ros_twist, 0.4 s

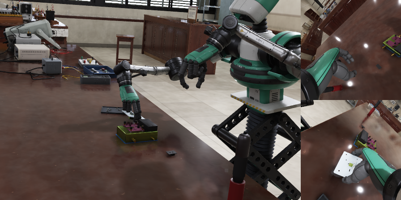R 559 -147 28, -7 -4 -100, -6 100 -4, 78, tips 15 0 125, 23 98 126, 6 89 125, -10 42 57, -21 42 52. L 520 297 279, 0 0 -100, -100 0 0, 31, tips 15 -24 124, 24 -69 125, 6 -70 125, -10 -41 66, -21 -39 60. Base. Camera 1100 1374 540, -36 -89 -26, -93 36 8

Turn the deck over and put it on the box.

right_twist: {linear: {x: 0.000, y: 0.000, z: -0.023}, angular: {x: -0.02, y: 0.09, z: 0.00}}
right_gripper: {position: 0.063}
right_thumb: {thumb_x: 0.000, thumb_y: 0.000, thumb_z: 0.000}
right_index: {index_x: 0.000, index_y: 0.000, index_z: 0.000}
right_middle: {middle_x: 0.000, middle_y: 0.002, middle_z: 0.003}
right_ring: {ring_x: 0.000, ring_y: 0.000, ring_z: 0.000}
right_little: {little_x: 0.000, little_y: 0.000, little_z: 0.000}
left_twist: {linear: {x: 0.000, y: 0.000, z: 0.000}, angular: {x: 0.00, y: 0.00, z: 0.00}}
left_gripper: {position: 0.031}
left_thumb: {thumb_x: 0.000, thumb_y: 0.000, thumb_z: 0.000}
left_index: {index_x: 0.000, index_y: 0.000, index_z: 0.000}
left_middle: {middle_x: 0.000, middle_y: 0.000, middle_z: 0.000}
left_ring: {ring_x: 0.000, ring_y: 0.000, ring_z: 0.000}
left_little: {little_x: 0.000, little_y: 0.000, little_z: 0.000}
cmd_vel: {linear: {x: 0.000, y: 0.000}, angular: {z: 0.000}}
